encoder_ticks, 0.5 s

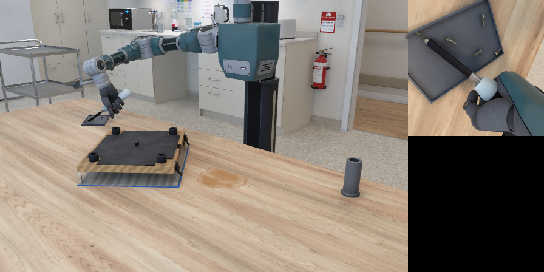R joints 65 72 -73 88 -81 97 -55, 442 -350 28, -3 73 -68, -48 -61 -63, 0, tips 35 64 103, 20 38 67, 5 37 67, -9 33 63, -22 32 59. Torso joints 589. Base. Camera 1320 997 472, -68 -66 -32, -69 72 -1
2783,2873,1212,3052,1131,3147,1428,0,35,64,103,20,38,67,5,37,67,-9,33,63,-22,32,59,589,0,0,2048

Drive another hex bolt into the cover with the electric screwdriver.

2807,2876,1182,3026,1103,3177,1283,0,34,65,102,21,46,56,5,44,61,-10,42,55,-22,40,48,590,0,0,2048
